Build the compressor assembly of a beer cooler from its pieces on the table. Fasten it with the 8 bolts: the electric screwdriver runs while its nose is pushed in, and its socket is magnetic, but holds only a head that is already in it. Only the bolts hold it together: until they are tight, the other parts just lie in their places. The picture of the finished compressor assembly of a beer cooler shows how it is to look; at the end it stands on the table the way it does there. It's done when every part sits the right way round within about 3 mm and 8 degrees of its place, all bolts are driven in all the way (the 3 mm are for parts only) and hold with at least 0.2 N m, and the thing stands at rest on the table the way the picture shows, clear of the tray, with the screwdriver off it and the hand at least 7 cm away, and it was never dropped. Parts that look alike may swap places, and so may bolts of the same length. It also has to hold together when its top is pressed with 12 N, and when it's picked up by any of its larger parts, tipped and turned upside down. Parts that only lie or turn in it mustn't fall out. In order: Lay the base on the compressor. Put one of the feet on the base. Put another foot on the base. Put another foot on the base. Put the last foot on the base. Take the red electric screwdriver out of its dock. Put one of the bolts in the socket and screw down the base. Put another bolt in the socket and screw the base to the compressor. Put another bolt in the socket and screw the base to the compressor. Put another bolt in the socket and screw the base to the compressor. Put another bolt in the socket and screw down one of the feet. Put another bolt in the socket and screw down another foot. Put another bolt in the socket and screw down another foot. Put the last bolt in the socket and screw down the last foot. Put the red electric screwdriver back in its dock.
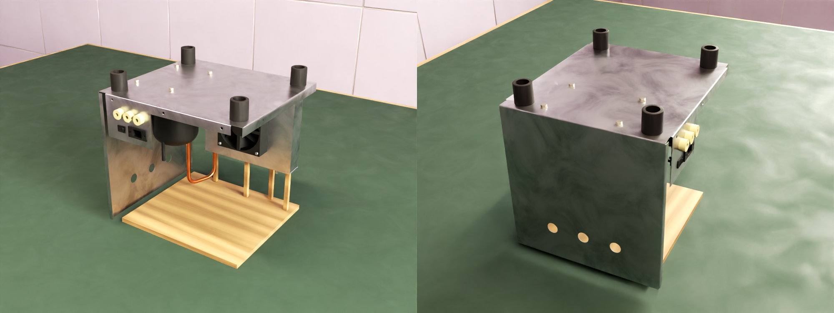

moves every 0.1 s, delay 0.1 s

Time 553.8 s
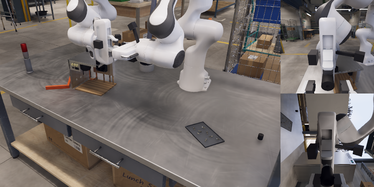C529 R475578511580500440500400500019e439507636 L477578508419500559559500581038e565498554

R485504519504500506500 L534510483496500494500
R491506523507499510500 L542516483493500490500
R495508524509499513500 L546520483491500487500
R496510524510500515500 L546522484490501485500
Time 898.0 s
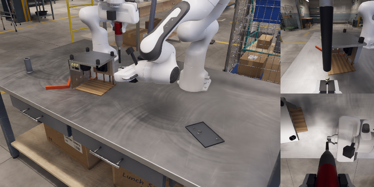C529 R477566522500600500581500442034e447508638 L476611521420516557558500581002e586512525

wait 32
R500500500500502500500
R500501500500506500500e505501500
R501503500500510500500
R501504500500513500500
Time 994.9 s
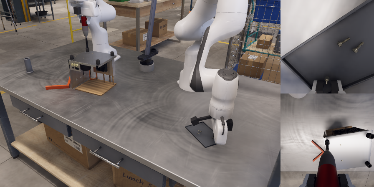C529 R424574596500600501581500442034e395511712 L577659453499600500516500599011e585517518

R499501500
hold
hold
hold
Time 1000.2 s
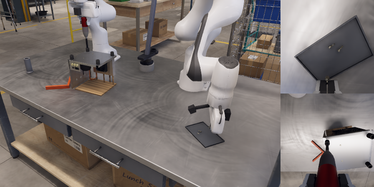C529 R424575596500600500581500442034e395511712 L571647457493600504519497598002e584510527

L457483527509506515500
L457483528510506516500e499491515
R500504500 L458484529510506516500
L458485528509505517500
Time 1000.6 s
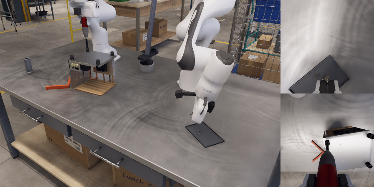C529 R424575596500600500581500442034e395511711 L553640469473594519529489595002e583505535

L458484527509505517500
L458483527509505517500
L458482527508505517500
L459482527508504517500
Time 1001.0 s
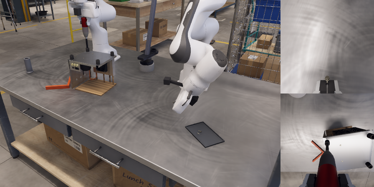C529 R424575596500600501581500442034e395510711 L536633481454583533539486591002e580502540

L460482528508504517500
L460482528507504518500e498499503
R500503501 L459482527507504518500
L459481527507504518500
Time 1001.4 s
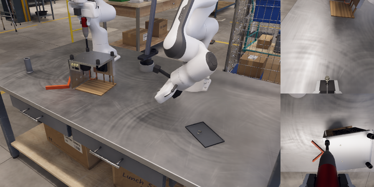C529 R424575596500600501581500442034e395510711 L519626493438565544548487587002e577501543

L459481527507503518500
R500503500 L458482527507503518500
L458482526507503518500e506505488
R500504500 L458482527506502518500
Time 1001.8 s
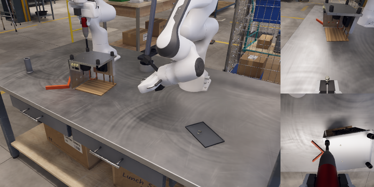C529 R424575596500600500581500442034e395511712 L501618505427543553555492583002e576501542

L459482528506501518500
L462484526506501516500e507509482
L466488523505501513500
R500504500 L472494518503500508500
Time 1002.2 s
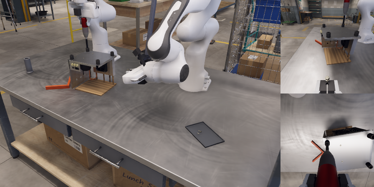C529 R424576596500600501581500442034e395510711 L484611517421520557558499581002e578504536

R499504501 L479500514
L488502507
hold
R500503500
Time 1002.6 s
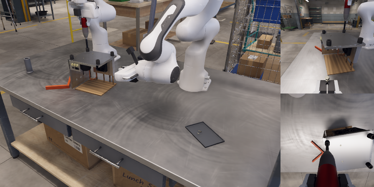C529 R424576596501600500581500442034e395511712 L477610522420515558558500581002e578507531

hold
hold
hold
R500504500
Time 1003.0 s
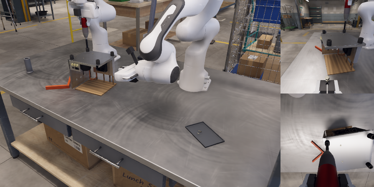C529 R424576596501600500581500441034e395511712 L477610522420516558558500581002e578507531

hold
hold
hold
hold
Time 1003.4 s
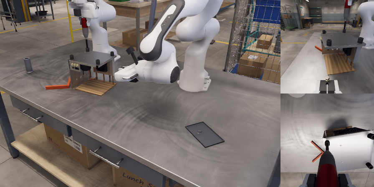C529 R424576596501600500581500442034e395510711 L477610522420516558558500581002e578507531

hold
hold
R500503500
hold
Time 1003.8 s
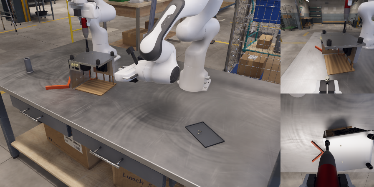C529 R424576596500600500581500442034e395511711 L477610522420516558558500581002e578507531

hold
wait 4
R500500500
R500498500e497501499
R500499500
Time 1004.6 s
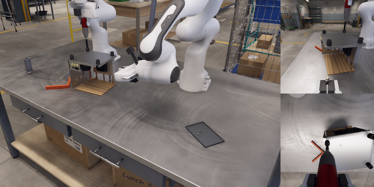C529 R424576596500600501581500442034e396510711 L477610522420516558558500581002e578507531

hold
hold
hold
hold
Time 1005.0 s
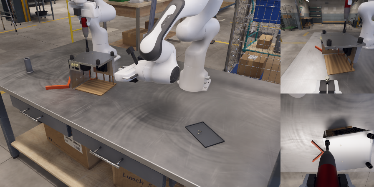C529 R424575596500600501581500441034e395511711 L477610522420516558558500581002e578507531

hold
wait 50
R500499500
R500494500
R501488500
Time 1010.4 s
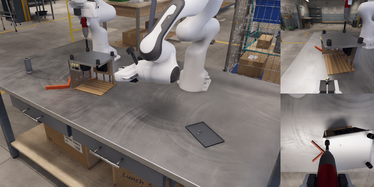C529 R424575596500600500581500442034e395511711 L477610522420516558558500581002e578507531

R501480500
R500476500
R500476499e498501499
R502480496
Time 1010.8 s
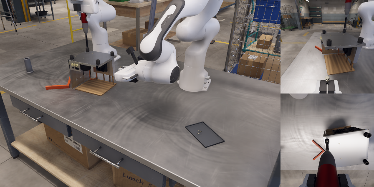C529 R424569596500600500581500442034e395511712 L477610522420516558558500581002e578507531

R508489489
R515496480
R523499470
R528498462e517479459
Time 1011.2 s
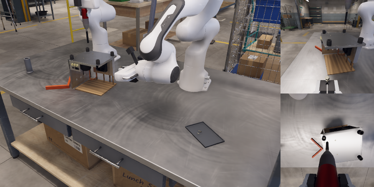C529 R428563591500600501581500441034e397508707 L477610522420516558558500581002e578507531

R530498459
R530497458
R529496459
R529496459 L500500500
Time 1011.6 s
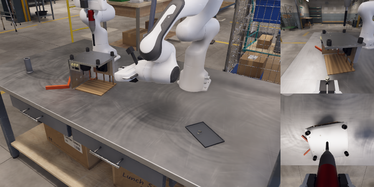C529 R440562574500600501581501441034e406499688 L477610522420516558558500581002e578507531

R531497459
R532497460
R531495460
R530494458
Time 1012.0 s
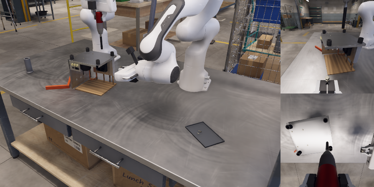C529 R453561557500600501581501441034e421496671 L477610522420516558558500581002e578507531

R530497457
R531499458
R531498458
R530498460e539521463
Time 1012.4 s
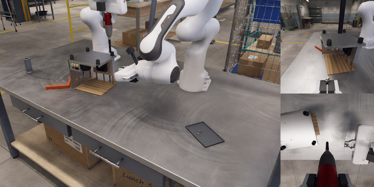C529 R466560538500600501581501442034e438499654 L477610522420516558558500581002e578507531

R527502465
R521507473
R510513485
R503515496
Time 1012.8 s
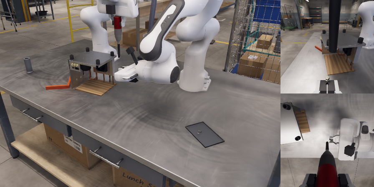C529 R477561523500600501581501442034e452508640 L477610522420516558558500581002e578507531

R500508500
R499501501
hold
R499499500
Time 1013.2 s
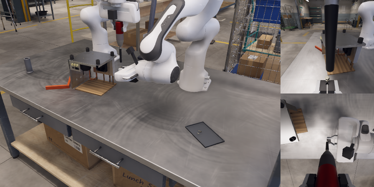C529 R478565522500600501581500442034e452509639 L477610522420516558558500581002e578507531

hold
hold
R500499500
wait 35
R500500500500501501500
R500501500500504500500
R500502499500509500500
R499503499500513500500
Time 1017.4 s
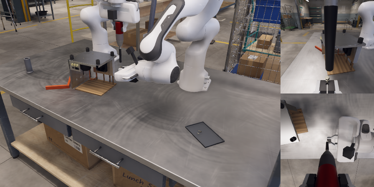C529 R478566522500600501579500439034e453509639 L477610522420516558558500581002e578507531

R500505499500514500500
R500505499500515500500
R500505499500516500500
R500504500500516500500
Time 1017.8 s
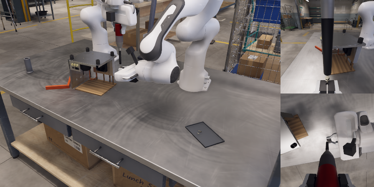C529 R477568522500600501565500424034e453509639 L477610522420516558558500581002e578507531

R500503500500515500500
R500502500500515500500
R499502500500513500500
R499501500500510500500
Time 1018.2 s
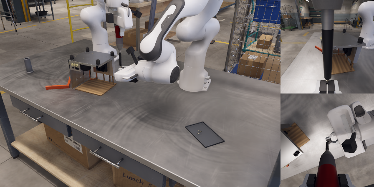C529 R478569521500600501545501411034e454510639 L477610522420516558558500581002e578507531

R500500500500496500500
R501500500500471500500
R500500500500453500500
R499499501500449500500e498499500
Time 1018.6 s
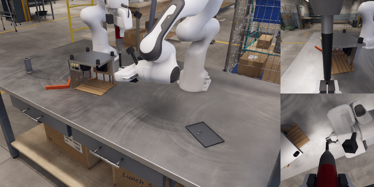C529 R477570521500600501555501416034e453509639 L477610522420516558558500581002e578507531

R499500501500449500500
R500500500500449501500
R500500500500469501500
R500500500500511500500
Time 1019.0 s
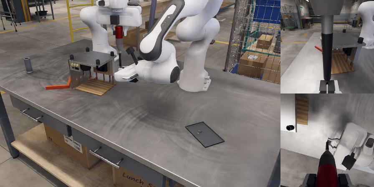C529 R477570522500600500598501480034e452509638 L477610522420516558558500581002e578507531

R500500500500542500500
R500500499500552500500
R500500499500552500500
R500500499500552500500e507502501
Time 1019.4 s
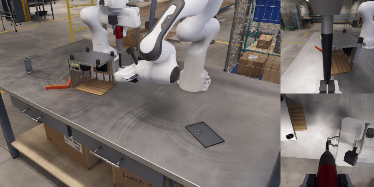C529 R477570522500600501580501440034e452509638 L477611522420516558558500581002e578507531

R500500500500542500500
R501501500500521501500
R500500500500504500500
hold
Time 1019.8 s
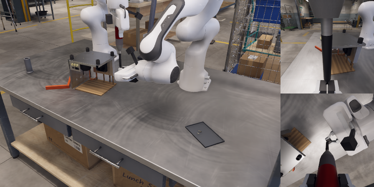C529 R477571521500600501534501406034e455510639 L477610522420516558558500581002e578507531

hold
hold
hold
R500500500
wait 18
L500500500500500500514
L500500500500500500510
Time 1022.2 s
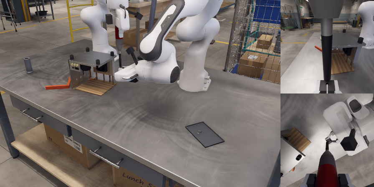C529 R477571521500600501535501406034e454510639 L477611522420516558558500581002e578507531

hold
hold
hold
hold
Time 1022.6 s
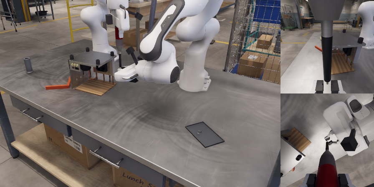C529 R477571521500600501535501406034e455510639 L477611522420516558558500581012e578507531

hold
R500496500
R501492500
R501489500
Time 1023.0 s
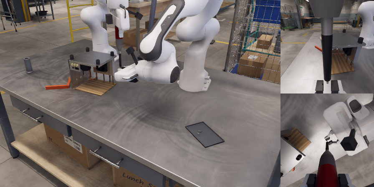C529 R477570521500600501535501406034e454510639 L477611522420516558558500581012e578507531

R500490500
R499493500
hold
hold
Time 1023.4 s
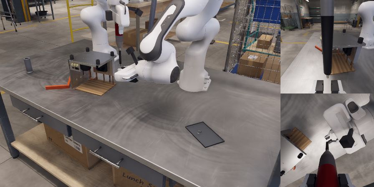C529 R477567521500600501535501406034e454510639 L477611522420516558558500581012e578507531

hold
hold
hold
hold
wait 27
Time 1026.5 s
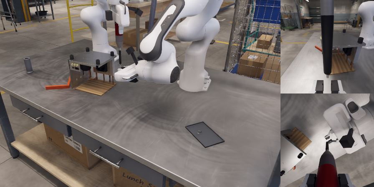C529 R477567521500600501535501406034e454510639 L477611522420516558558500581012e578507531

hold
hold
hold
hold
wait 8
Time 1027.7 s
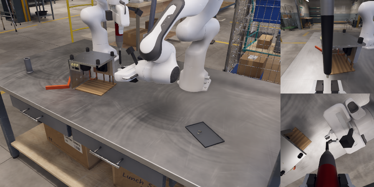C529 R477567521500600501535501406034e454510639 L477611522420516558558500581012e578507531

hold
hold
hold
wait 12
R498496501500499500500 L504499497
